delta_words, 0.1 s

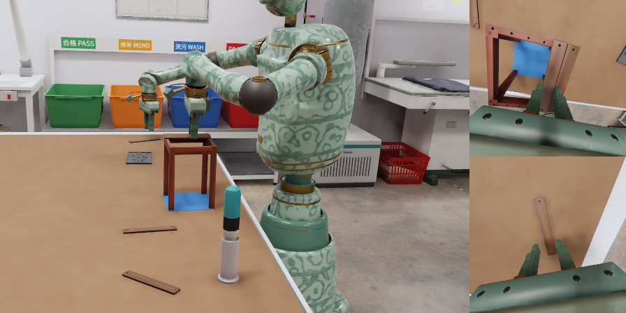R -350 529 2177, 0 100 0, -56 0 83, 33. L -108 377 1512, -4 99 15, -24 -15 96, 22. Base. Camera 588, 1 28 96, 100 -5 0

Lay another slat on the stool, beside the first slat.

R right 0 L right 0 tipaway 0 close 6 B500500500
